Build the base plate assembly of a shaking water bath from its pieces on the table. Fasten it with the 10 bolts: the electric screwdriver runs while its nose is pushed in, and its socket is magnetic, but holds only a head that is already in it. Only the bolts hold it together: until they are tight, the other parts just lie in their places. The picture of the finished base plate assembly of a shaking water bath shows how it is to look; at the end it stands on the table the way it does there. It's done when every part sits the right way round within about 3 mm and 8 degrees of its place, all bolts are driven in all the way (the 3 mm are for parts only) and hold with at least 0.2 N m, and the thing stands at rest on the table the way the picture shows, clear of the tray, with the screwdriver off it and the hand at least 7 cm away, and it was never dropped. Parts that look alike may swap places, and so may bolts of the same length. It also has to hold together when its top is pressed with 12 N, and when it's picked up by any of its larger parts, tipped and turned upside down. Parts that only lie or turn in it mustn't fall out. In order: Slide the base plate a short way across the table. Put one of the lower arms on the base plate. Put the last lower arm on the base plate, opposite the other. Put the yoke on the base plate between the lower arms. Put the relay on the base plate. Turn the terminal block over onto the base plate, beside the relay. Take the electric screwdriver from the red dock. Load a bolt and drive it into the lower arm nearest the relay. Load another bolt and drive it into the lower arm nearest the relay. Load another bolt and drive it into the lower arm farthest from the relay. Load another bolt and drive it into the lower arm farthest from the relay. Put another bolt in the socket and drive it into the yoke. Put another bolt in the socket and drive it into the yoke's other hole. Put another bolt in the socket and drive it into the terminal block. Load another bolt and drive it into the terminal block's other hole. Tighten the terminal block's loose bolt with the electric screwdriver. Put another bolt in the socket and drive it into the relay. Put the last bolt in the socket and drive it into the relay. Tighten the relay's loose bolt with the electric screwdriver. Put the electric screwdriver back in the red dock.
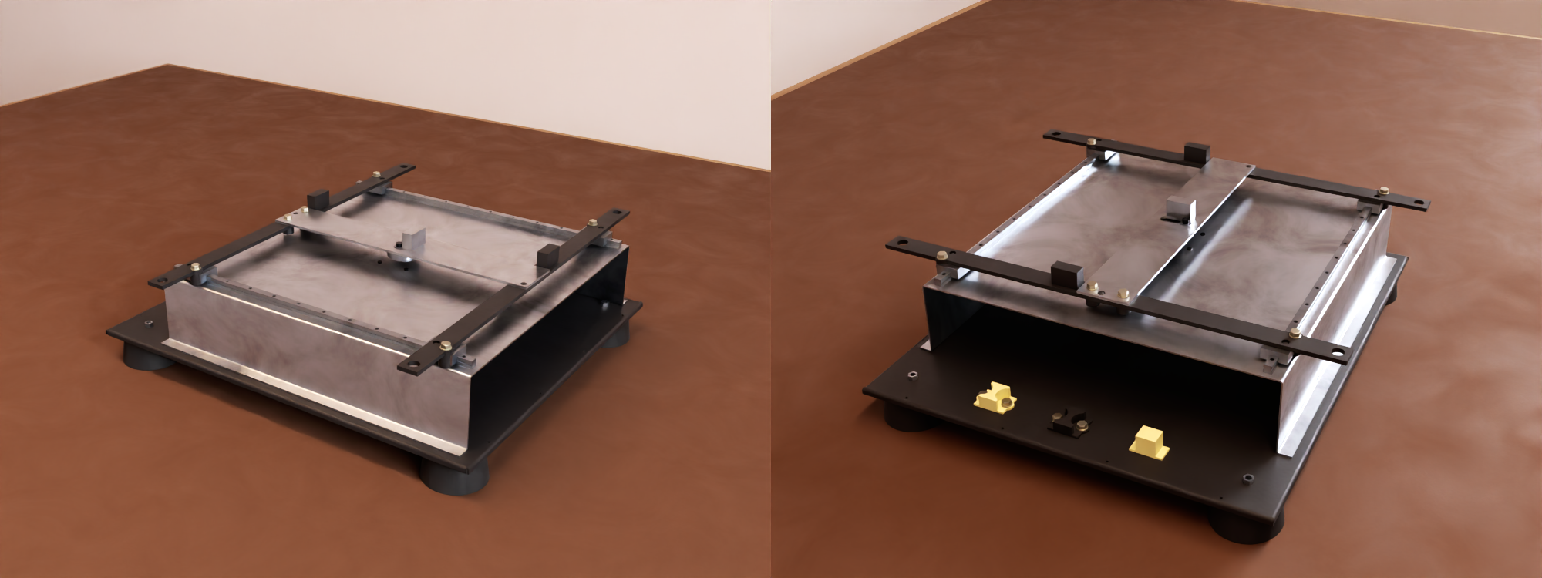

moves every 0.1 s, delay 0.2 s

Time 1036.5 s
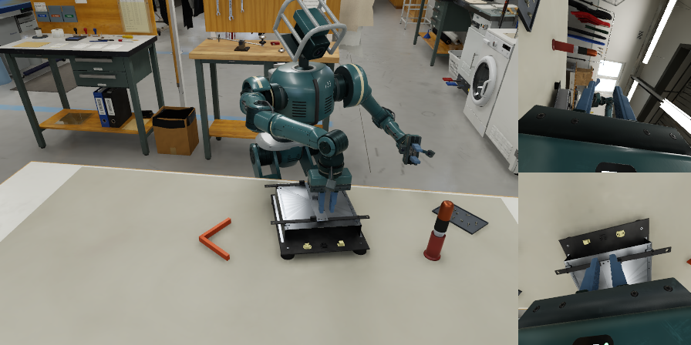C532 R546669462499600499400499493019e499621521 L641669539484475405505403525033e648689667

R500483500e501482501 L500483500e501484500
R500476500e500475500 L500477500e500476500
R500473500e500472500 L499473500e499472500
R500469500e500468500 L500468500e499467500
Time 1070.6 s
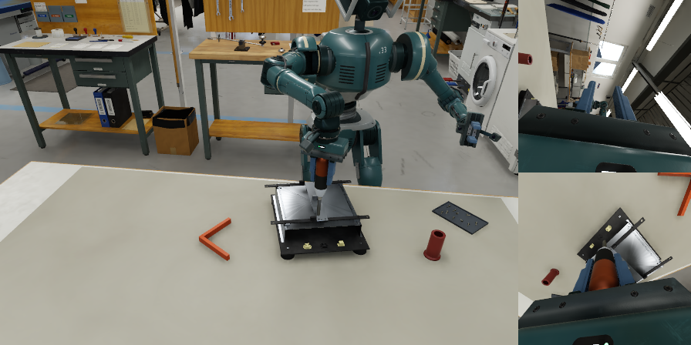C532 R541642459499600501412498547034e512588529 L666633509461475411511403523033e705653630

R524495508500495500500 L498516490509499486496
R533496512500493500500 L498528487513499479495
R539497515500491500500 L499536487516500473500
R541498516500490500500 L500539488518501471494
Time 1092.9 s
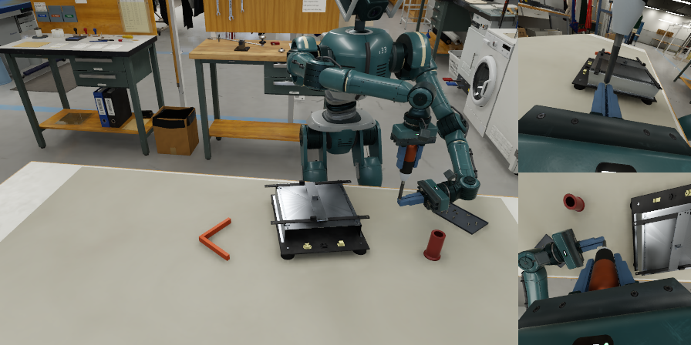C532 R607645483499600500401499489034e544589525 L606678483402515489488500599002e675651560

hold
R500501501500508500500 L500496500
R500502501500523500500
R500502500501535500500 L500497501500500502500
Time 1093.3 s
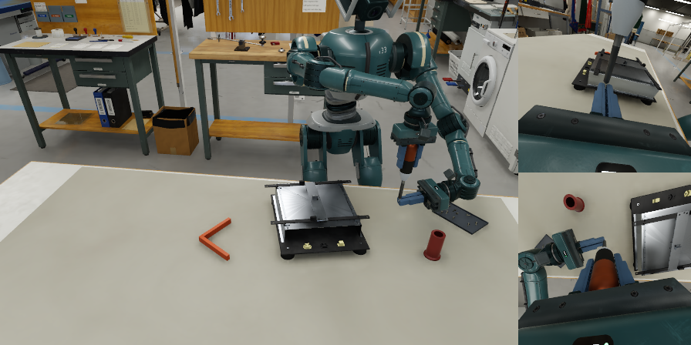C532 R607645483499600500401499490034e544589525 L606677483402515489489500599002e675651560

R500502500501539500500 L499498500500500503500
R501502500500539500500 L499498500500500503500
R501502501499539500500 L499498500500500503500
R500502501500539500500 L499498501499500503500
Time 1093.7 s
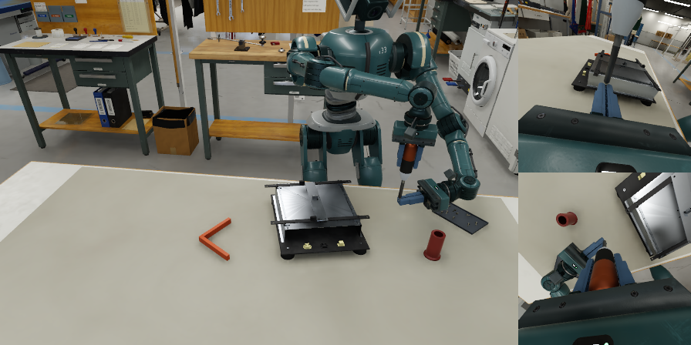C532 R607645483499600501407499537034e544588525 L606677483402513489488499599001e674651560

R500502501500538500500 L499498501499500503500
R500502500500521500500 L499498500500500503500
R500501501500490500500 L500499500500500502500
R500501501500468500500
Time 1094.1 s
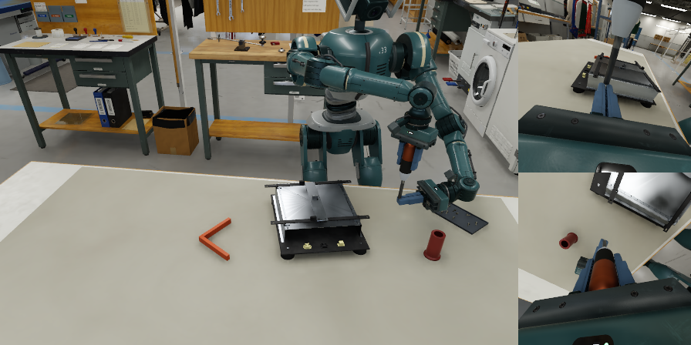C532 R607645483499600501439499579034e544587525 L606677483401510488488499599001e673652560

R500501501500459500500
R500501501500458500500e499500500
R500501501500457500500
R500501501500457500500
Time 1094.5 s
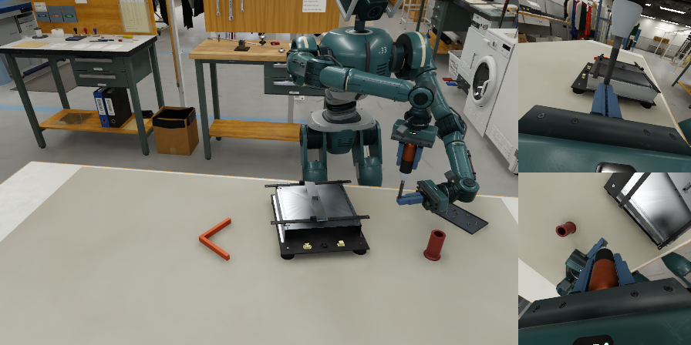C532 R607645483499600500408499538034e544588525 L606677483401509488488499599001e673652560

R500501500500456500500
R500501500500469500500
R500501500501492500500
R500501500500506500500
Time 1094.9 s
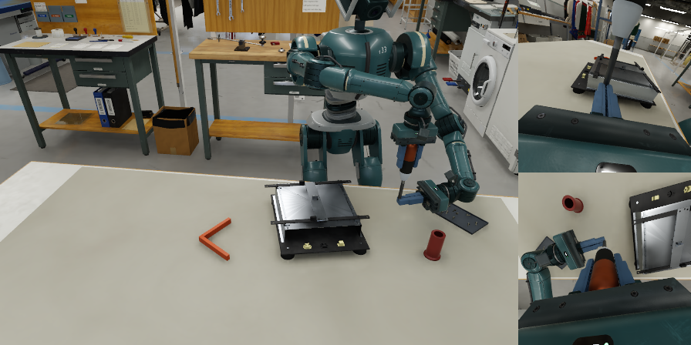C532 R607645483499600499401499483034e544589525 L606677483401509488488499599002e673651560

R500501500500506500500
hold
hold
hold
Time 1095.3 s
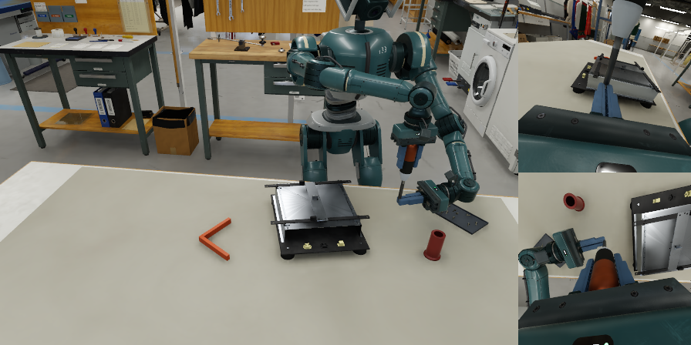C532 R607645483499600500401499488034e544589525 L606677483401509488488499599002e673651560

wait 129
L500500500
L500501500500500500514
L500501500500500500508
hold
hold
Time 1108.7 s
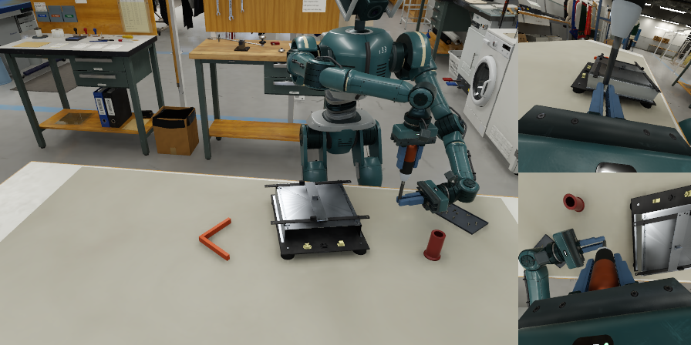C532 R607646483499600500401499489034e544589525 L606677483401509489488499599010e673651560

R500498500 L501502501
R500497500 L503502501
R499494500 L506502501499500499500
R496492500 L513503500497501498500
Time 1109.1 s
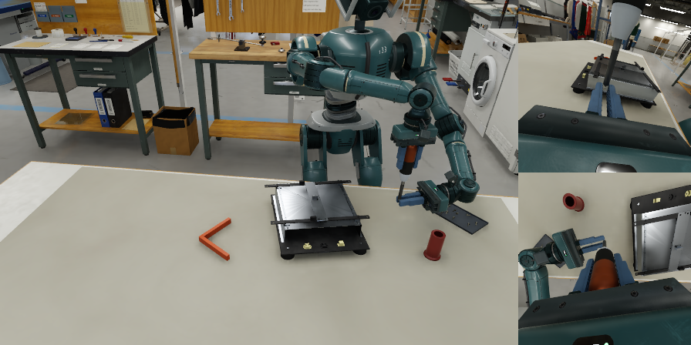C532 R607646483499600500401499489034e544589525 L606677483401509488488499599010e672651560

R490491499 L520504501493502494500
R479492496 L528506501487503489500e520491501
R468494492 L531507502480505483500
R457499488 L533507501474508479500
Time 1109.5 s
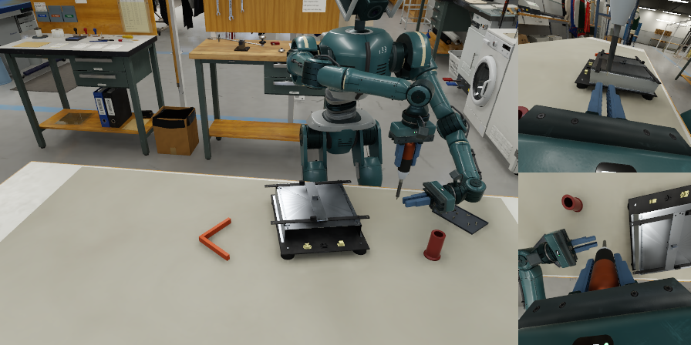C532 R603643483499600500401499489034e540587525 L614679483402516490491511599010e677650560

R452503487 L531508501471511476500
R452507488 L530510502471513475500
R458510490 L529510503471516475500
R470514492 L528511503473518475500
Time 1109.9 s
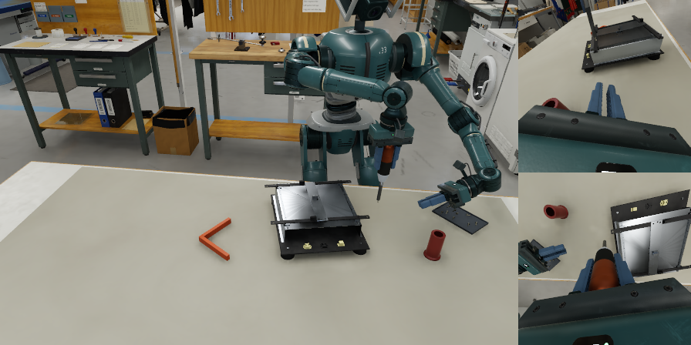C532 R584644478499600500401499489034e525588526 L627683484410543491514548587010e687644562

R481515495501500501500 L528509502475521475500
R491512497 L528508501477523476500
R497506499 L528506501478525476500
R500502500 L526506502480527476500e509482496
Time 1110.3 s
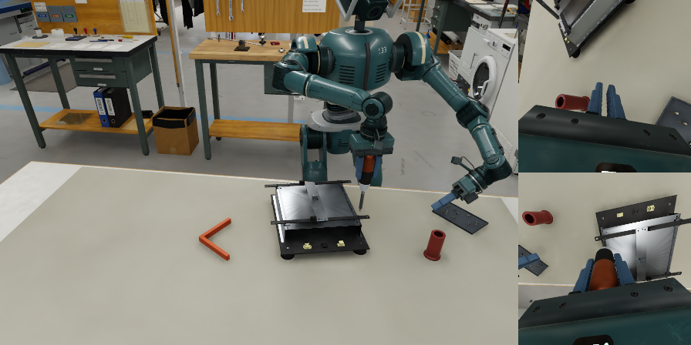C532 R575650475498600501401498489034e520591526 L639687485428569493555563555010e692639561

L527506503483528476500
L528507502485529476500
L530509502487531477500
L530509502490533477500
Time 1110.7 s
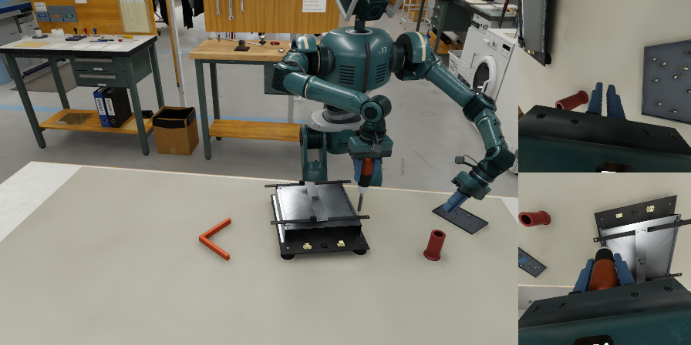C532 R575651475498600501401498489034e520592526 L650689485454589496588547510010e695632559

L531511502492533478500
L531515501495532479500
L530518501497528481500
L523518501499523485500
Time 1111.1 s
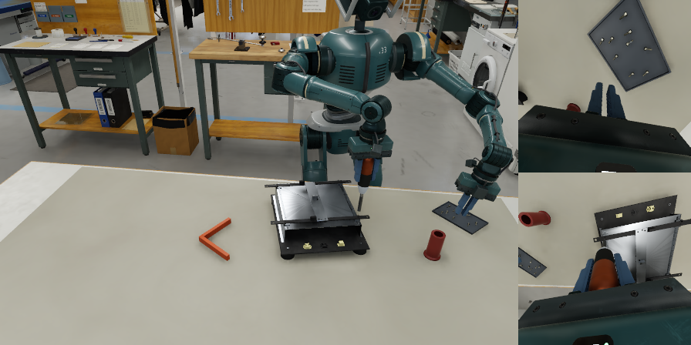C532 R575651475498600501401498489034e520592526 L663694486483598500591516463010e695629557

L515515500499516490500
L507511500500508494500
L503508500500503497500
hold
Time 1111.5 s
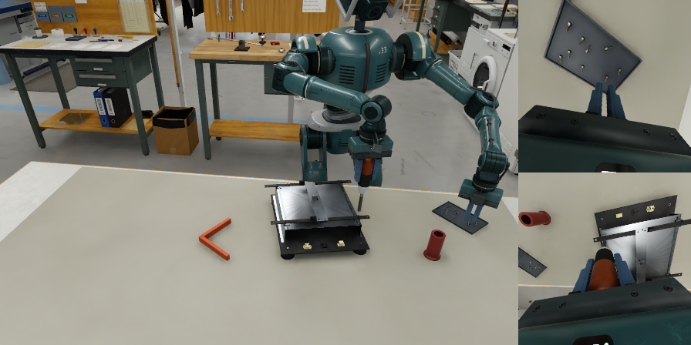C532 R575651475498600501401498489034e520592526 L670701486499600501581501441010e693629556

hold
hold
hold
hold
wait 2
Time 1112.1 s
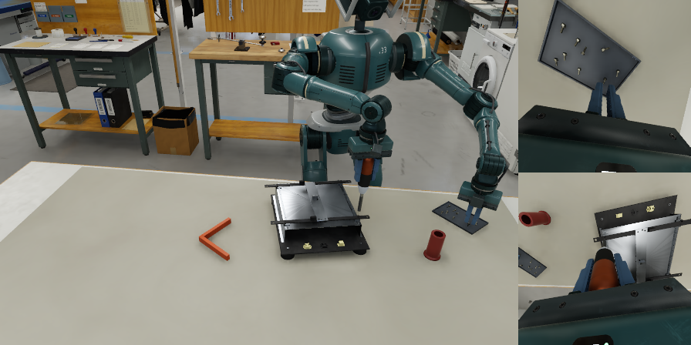C532 R575651475498600501401498489034e520592526 L670702486500600501581501441010e692629556

hold
hold
hold
hold
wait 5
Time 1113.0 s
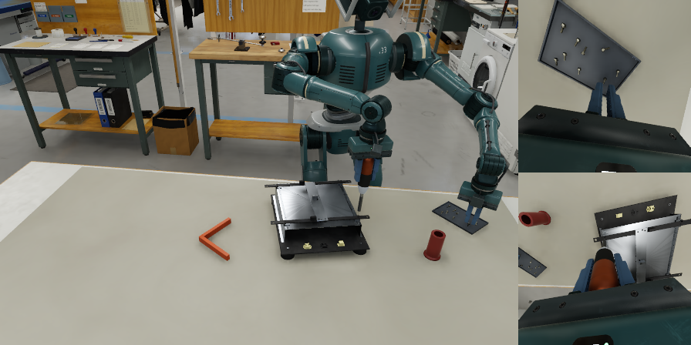C532 R575651475498600501401498489034e520592526 L670702486500600501581501441010e692629556

hold
hold
hold
hold
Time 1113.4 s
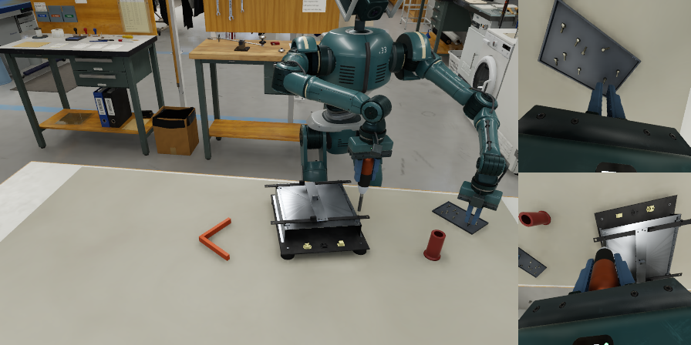C532 R575651475498600501401498489034e520592526 L670702486500600501581501441010e692629556

hold
hold
hold
hold
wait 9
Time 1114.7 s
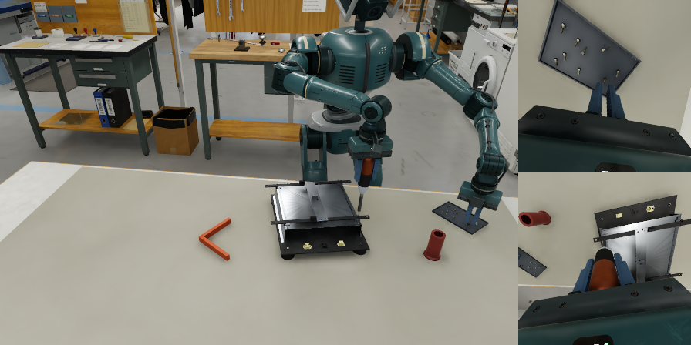C532 R575651475498600501401498489034e520592526 L670702486500600501581501441010e692629556

hold
hold
hold
hold
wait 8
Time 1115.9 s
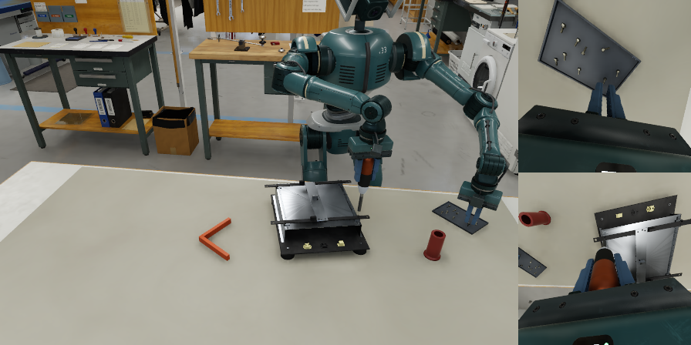C532 R575651475498600501401498489034e520592526 L670702486500600501581501441010e692629556

hold
hold
hold
hold
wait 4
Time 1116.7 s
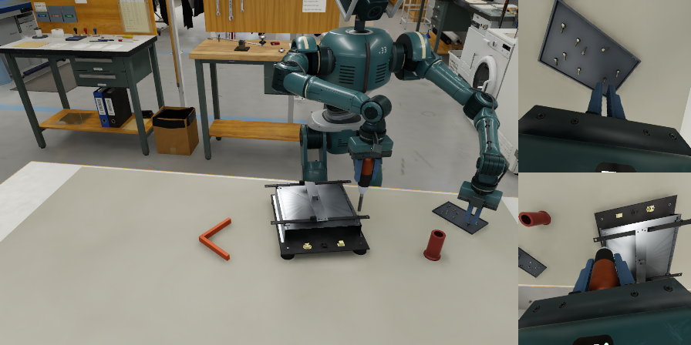C532 R575651475498600501401498489034e520592526 L670702486500600501581501441010e692629556

hold
hold
hold
hold
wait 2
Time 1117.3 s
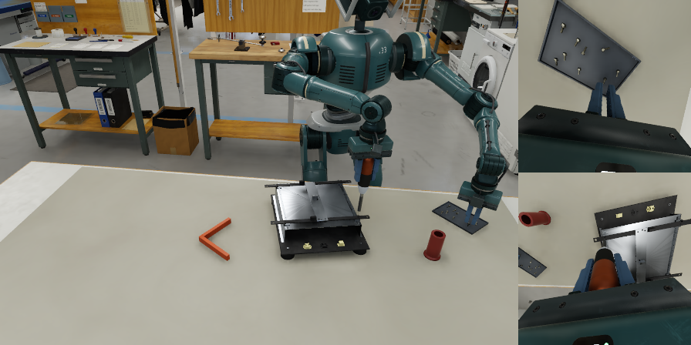C532 R575651475498600501401498489034e520592526 L670702486500600501581501441010e692629556

hold
hold
hold
hold
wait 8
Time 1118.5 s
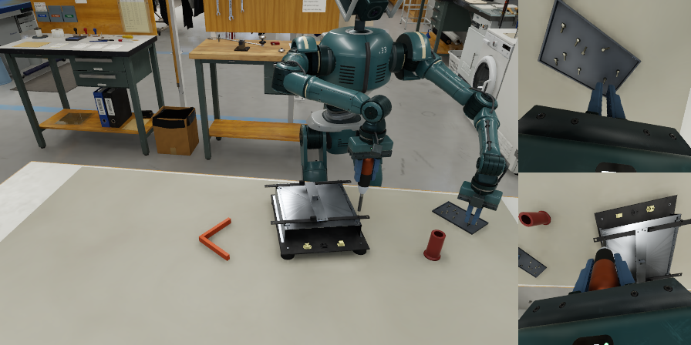C532 R575651475498600501401498489034e520592526 L670702486500600501581501441010e692629556

hold
hold
hold
hold
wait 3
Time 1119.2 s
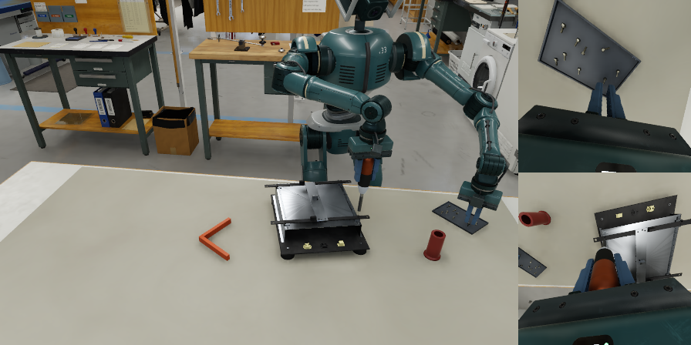C532 R575651475498600501401498489034e520592526 L670702486500600501581501441010e692629556

hold
hold
hold
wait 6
R500500500 L500501501
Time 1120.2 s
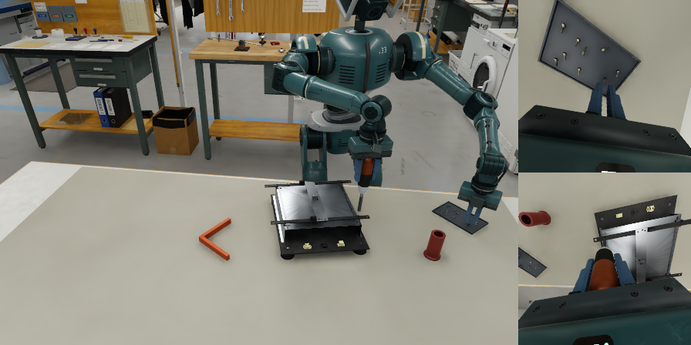C532 R575651475498600501401498489034e520592526 L670702486500600501581501441010e692629556

R501502500 L499504500500501500500
R501504501 L499506500
R501505502 L499508500500502500500
R500504501 L499508501500502500500
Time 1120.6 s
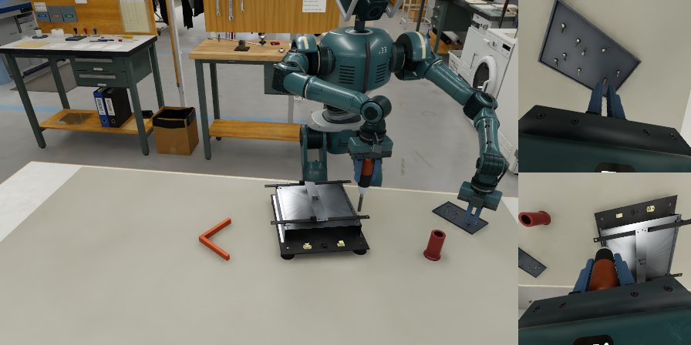C532 R575652475498600501401498489034e520592526 L670703486500600501580501440010e692630556

R500502500 L499508501
R500501500 L500506500
R501501501 L500504500
R500501501 L500502500
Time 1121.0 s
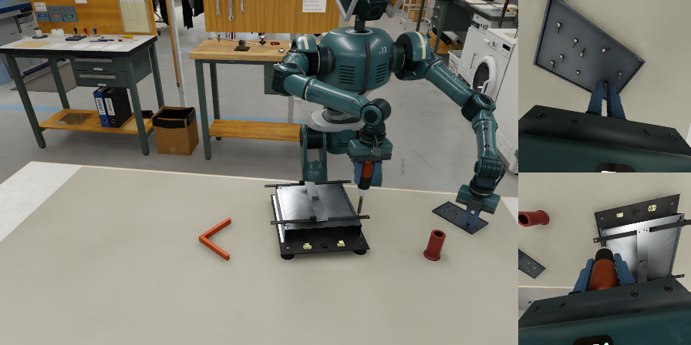C532 R575654475498600501401498489034e520593526 L670705486500600501579501439010e691631555

R500501500 Le501497499
hold
hold
hold
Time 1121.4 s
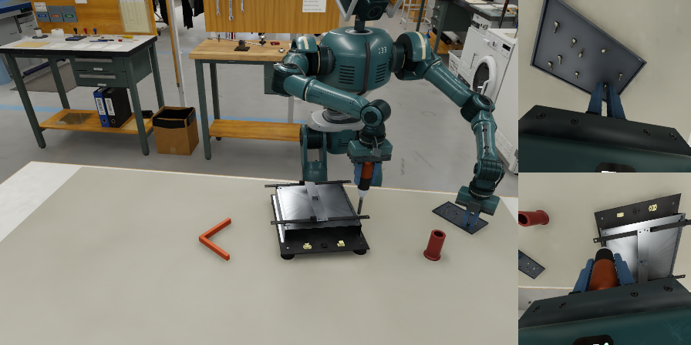C532 R575654476498600500401498489034e520593526 L670707486500600501579501439009e690631555

L500501500500500500490
hold
hold
hold
hold
